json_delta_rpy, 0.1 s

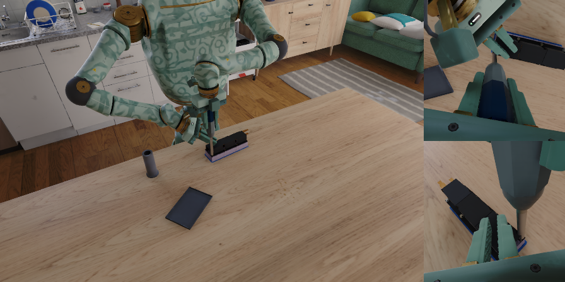R 368 -78 839, 42 71 -57, 86 -51 0, 10. L 396 -97 947, -1 0 -100, -7 100 0, 29. Base. Camera 1135 -427 1517, -71 32 -63, 45 89 -5

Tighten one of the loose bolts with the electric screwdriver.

{"left": {"grip": 0.00}}
